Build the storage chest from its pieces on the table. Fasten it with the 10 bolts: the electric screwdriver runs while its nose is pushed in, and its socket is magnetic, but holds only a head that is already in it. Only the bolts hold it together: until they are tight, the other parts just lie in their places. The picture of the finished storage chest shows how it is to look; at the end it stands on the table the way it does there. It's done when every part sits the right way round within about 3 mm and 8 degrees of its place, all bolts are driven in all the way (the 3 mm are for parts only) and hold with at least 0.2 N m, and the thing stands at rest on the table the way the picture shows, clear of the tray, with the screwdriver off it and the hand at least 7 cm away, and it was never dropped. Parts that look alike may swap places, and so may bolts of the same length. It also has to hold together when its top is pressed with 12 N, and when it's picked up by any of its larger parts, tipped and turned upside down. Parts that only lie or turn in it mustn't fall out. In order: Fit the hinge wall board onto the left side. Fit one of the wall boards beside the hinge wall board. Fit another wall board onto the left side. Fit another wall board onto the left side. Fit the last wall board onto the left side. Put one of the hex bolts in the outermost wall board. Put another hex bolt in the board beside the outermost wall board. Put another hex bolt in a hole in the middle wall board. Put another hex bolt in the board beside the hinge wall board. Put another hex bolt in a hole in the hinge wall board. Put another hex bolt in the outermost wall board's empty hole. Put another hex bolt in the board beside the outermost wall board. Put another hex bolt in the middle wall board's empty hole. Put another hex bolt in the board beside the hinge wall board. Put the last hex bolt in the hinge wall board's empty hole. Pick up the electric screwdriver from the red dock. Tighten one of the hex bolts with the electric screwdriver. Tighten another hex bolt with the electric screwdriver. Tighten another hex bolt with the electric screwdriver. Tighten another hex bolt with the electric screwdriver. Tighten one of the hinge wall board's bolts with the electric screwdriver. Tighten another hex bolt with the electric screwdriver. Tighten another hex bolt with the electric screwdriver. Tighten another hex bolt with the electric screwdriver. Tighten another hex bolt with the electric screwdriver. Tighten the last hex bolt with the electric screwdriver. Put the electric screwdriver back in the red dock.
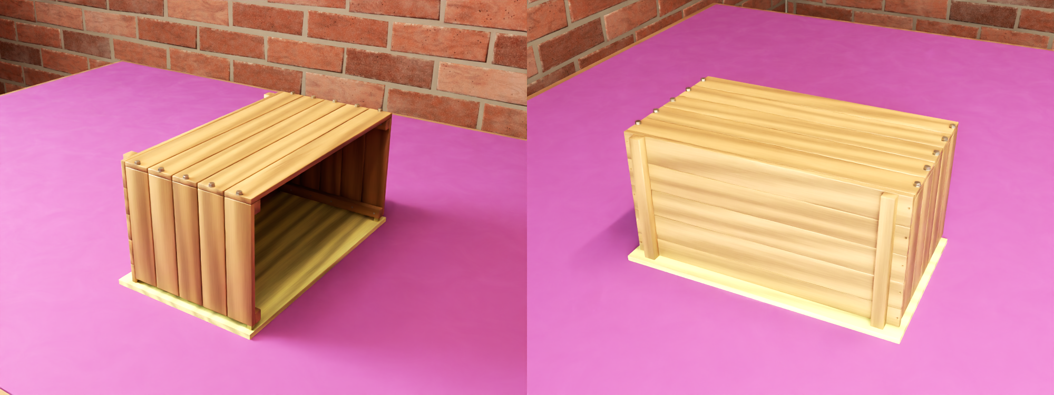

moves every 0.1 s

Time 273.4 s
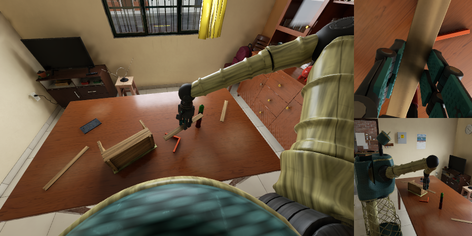C548 R510647366500600500437500578031e616531347 E490548

R444499497
R444501497e448499522
R445501498
R446502497e449502517
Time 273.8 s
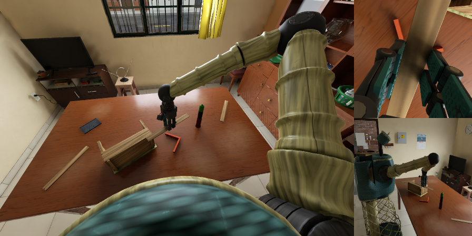C548 R487647364500600500437500578031e593529357 E490548

R446502496e449504516
R446503496
R446505497e448506511
R447508497e449510510
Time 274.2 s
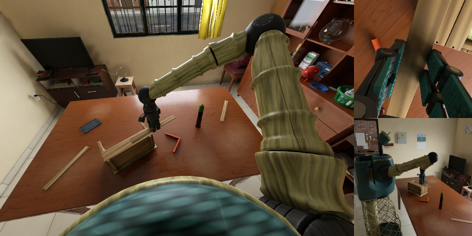C548 R464649362500600500437500578031e570531363 E490548

R447510496e449512508
R447510495
R448511494e450514503
R448511494
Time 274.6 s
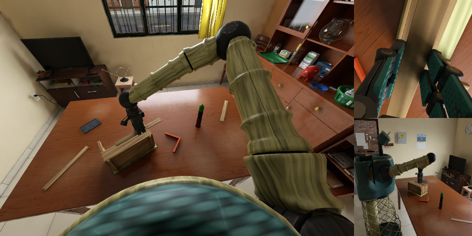C548 R441654359500600500437501578031e548536365 E490548

R450513495500501500500e453517501
R452513497
R456512499e460517497
R465512499501500501500
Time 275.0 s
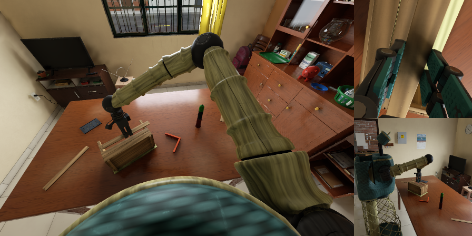C548 R421659357501600499438501578031e528543364 E490548

R476512499
R488511500
R495510500e494509501
R498507499
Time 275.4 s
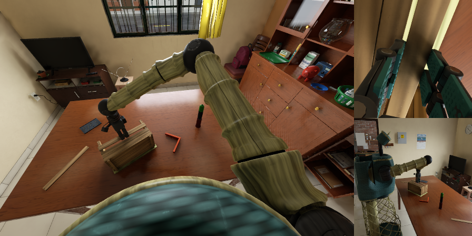C548 R416664357500600500438501578031e521548363 E490548

R499505500
hold
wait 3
R500500499
hold
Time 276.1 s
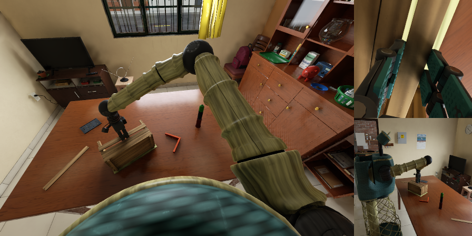C548 R415665357500600500438500578031e520549363 E490548

hold
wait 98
R500500500499500499500
R500501500497500497500
R500502500494500495500
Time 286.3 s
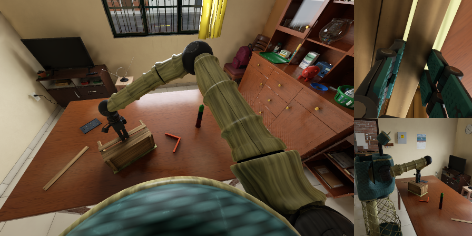C548 R415665357502600498438503578031e519550363 E490548

R500503500491500493500
R500503501491500493500
R501504500494500495500
hold
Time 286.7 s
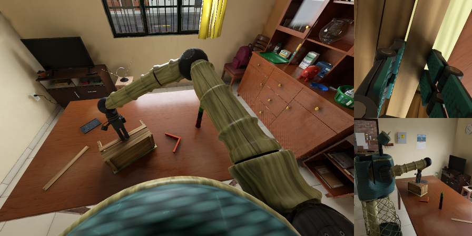C548 R416667357511598486439517577031e517556363 E490548

R501501498
hold
hold
hold
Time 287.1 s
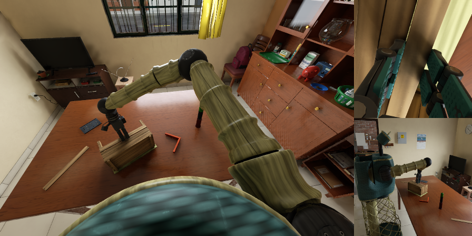C548 R416667357511598486439518577031e516556364 E490548

hold
hold
hold
hold
R500500500
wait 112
R500500500500500500514
R500500500500500500512
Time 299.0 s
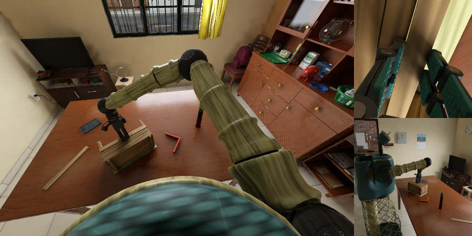C548 R416667357511598486439518577036e516556364 E490548

hold
hold
hold
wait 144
R501496500
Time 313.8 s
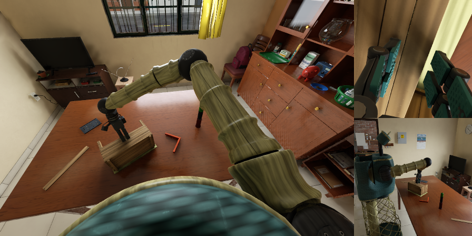C548 R416667357511598486439518577043e516556364 E490548

R503491501e506498501
R508485504500499500500
R515480508
R525475514500498501500
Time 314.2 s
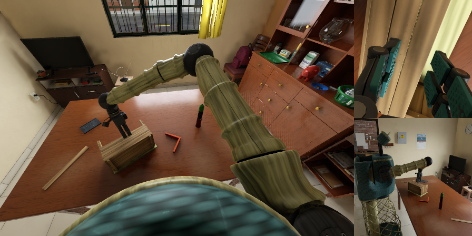C548 R421659359511598487438517576043e521551364 E490548

R534474517500497501500e538482506
R540475521500497501500
R543478523500497501529e546485504
R544480522500497501500
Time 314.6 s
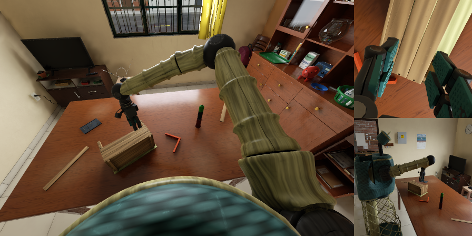C548 R438650369509599488434515573060e539545366 E490548

R545479523501497500500e547487500
R544479522501497500500
R542478523500497501500
R542480524500497501500e542491495
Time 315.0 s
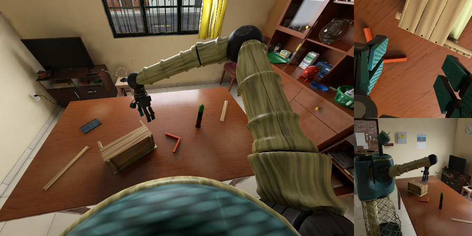C548 R456641379508599489430513570072e559539366 E490548

R544483524500497500500
R544485523500497500500e541495494
R544486522501497500500
R544489521501497500500e540498492
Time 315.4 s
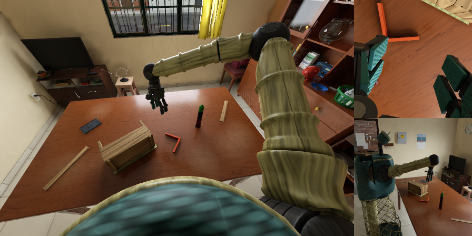C548 R476635389508599490427512567072e577536363 E490548

R545491522501497501500
R547494524500497501500e539502490
R548494525500497500500
R547495525501497500500e535504489
